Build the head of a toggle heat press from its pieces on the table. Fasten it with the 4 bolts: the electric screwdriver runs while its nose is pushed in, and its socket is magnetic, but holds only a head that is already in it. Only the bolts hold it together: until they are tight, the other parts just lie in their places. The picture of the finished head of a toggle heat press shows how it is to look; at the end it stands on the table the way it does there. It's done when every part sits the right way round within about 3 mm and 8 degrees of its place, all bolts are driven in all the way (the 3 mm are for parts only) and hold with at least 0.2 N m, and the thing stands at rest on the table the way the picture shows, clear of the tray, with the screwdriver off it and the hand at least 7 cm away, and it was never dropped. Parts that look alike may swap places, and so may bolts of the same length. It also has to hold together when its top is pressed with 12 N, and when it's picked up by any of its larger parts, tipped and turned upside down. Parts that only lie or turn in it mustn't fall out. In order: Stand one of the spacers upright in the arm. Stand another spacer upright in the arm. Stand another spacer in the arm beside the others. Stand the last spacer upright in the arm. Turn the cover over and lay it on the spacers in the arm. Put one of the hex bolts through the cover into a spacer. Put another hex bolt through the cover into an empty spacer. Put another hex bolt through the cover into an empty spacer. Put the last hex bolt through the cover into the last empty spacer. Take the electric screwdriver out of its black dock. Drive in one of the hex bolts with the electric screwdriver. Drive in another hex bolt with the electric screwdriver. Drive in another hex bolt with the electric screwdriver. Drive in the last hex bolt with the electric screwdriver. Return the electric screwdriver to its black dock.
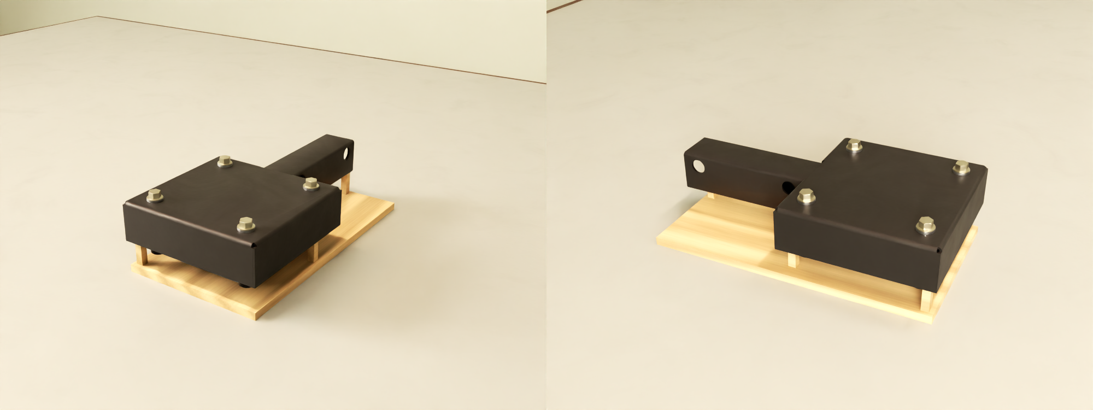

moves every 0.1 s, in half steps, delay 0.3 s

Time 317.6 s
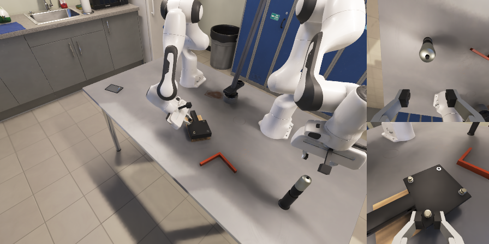C544 R516695450581554475471499404016e500570526 L622645349500600500414500551056e640547458

hold
hold
hold
hold
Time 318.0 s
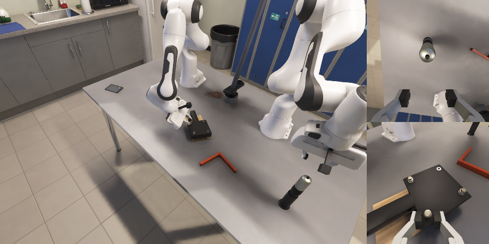C544 R516695450581554475471499404016e500570526 L622645349500600500414500551056e640547458

hold
hold
hold
hold
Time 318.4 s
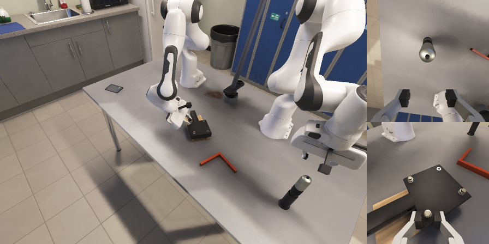C544 R516695450581554475471499404016e500570526 L622645349500600500414500551056e640547458

hold
hold
hold
hold
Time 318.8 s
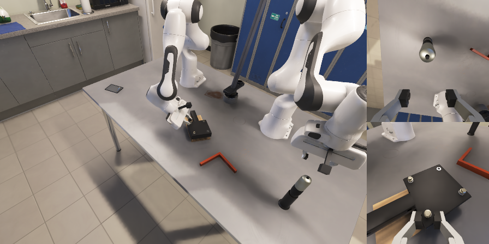C544 R516695450581554475471499404016e500570526 L622645349500600500414500551056e640547458

hold
hold
hold
hold
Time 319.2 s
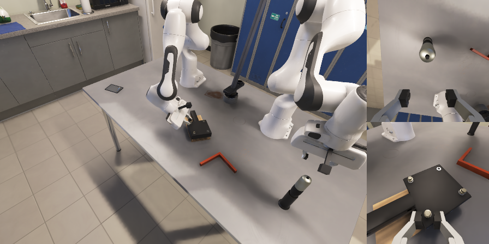C544 R516695450581554475471499404016e500570526 L622645349500600500414500551056e640547458

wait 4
R498494499
R494482500
R490464502500500500494
R488446505
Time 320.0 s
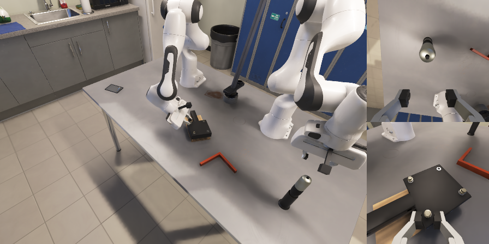C544 R516695450581554475471499404016e500570526 L622645349500600500414500551056e640547458

R474448514502494504500
R448474535504484514500
R427498550507478522500
R417508558506474527500
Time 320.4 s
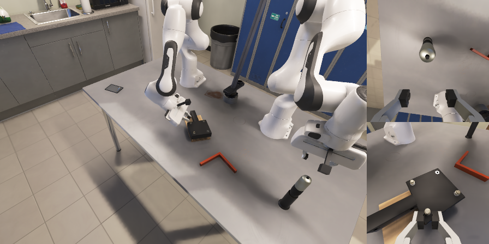C544 R514688451581554475471499404010e500566530 L622645349500600500414500551056e640547458

R413510560503472527500
R411510563503470527500
R409510564503472527500
R411510563502472528500
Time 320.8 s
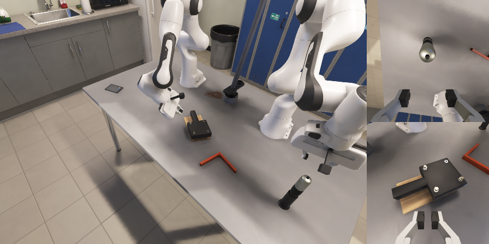C544 R501685460575565488484499401010e499562536 L622645349500600500414500551056e640547458

R411512563499472528500
R413512562498472530500
R413512562496472529500
R416510562495472527500
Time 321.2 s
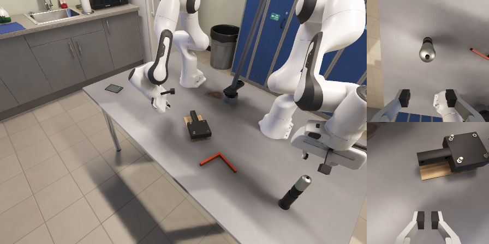C544 R482687473562578502505499400010e497560540 L622645349500600500414500551056e640547458

R415510564495472527500
R416508562493472529500
R416508562492472527500
R421510563490472526500
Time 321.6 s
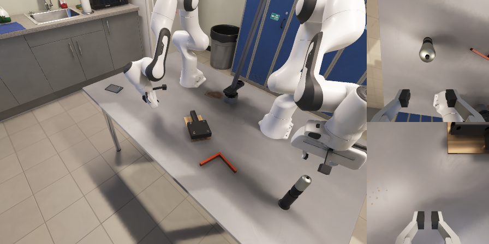C544 R464690486544589510525499403010e496558544 L622645349500600500414500551056e640547458

R421510563488472526500
R418510563486472525500
R418510563486472525500e488498511
R419508565485474524500
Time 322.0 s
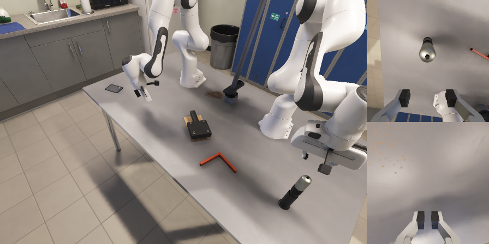C544 R446691499524596511544499410010e494556549 L622645349500600500414500551056e640547458

R419508565485474524500
R416510562483474522500
R417512561482472521500
R417510561480474520500
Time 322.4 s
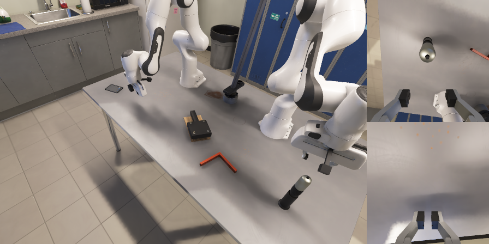C544 R429693512506600504562499421010e491556552 L622645349500600500414500551056e640547458

R419508559481476518500
R420508558480476517500
R420506558478474516500
R420506558477474514500
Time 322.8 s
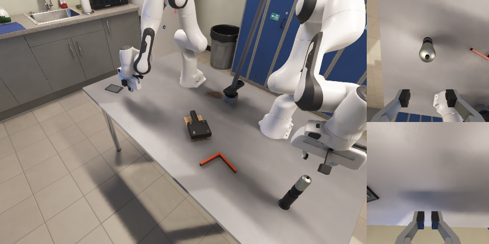C544 R412695525492599490577499436010e483558556 L622645349500600500414500551056e640547458

R420506558478474513500
R424506556479476511500
R432504547479480508500
R453504533483486507500e475518529
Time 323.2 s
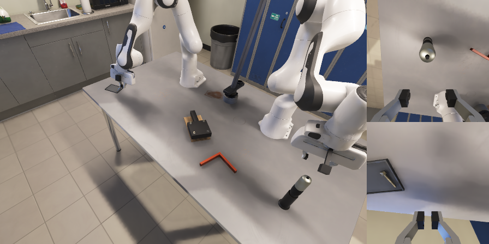C544 R395696537485595472588500452010e470562566 L622645349500600500414500551056e640547458

R472502520490492505500
R489500506496496502500
L500500500
R500500500
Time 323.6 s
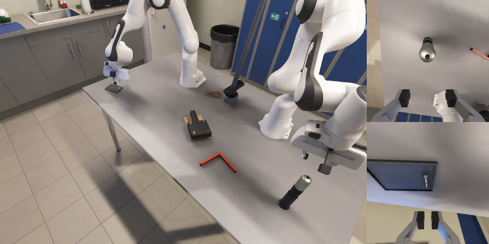C544 R381698547484589458594500466010e462566576 L622645349500600500414500551056e640547458

hold
hold
hold
hold
hold
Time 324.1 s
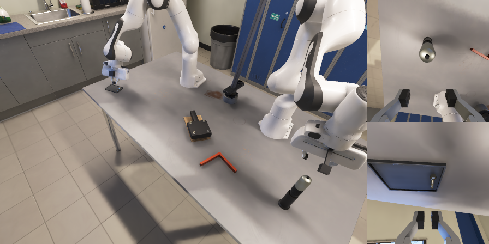C544 R379697548484588456594500467010e461567576 L622645349500600500414500551056e640547458

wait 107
R502504501
R505512504
R509524508500498500500
R514536512500496500500
R514542515500496500500
R511538509
R503526503
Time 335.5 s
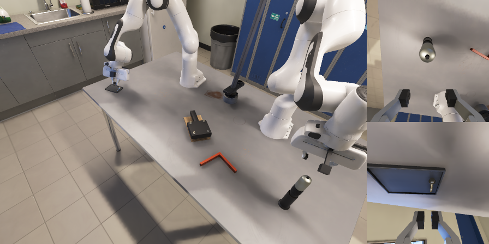C544 R380700549485588456595500468010e460568577 L622645349500600500414500551056e640547458

R502514501
R502506501
R500502500
hold
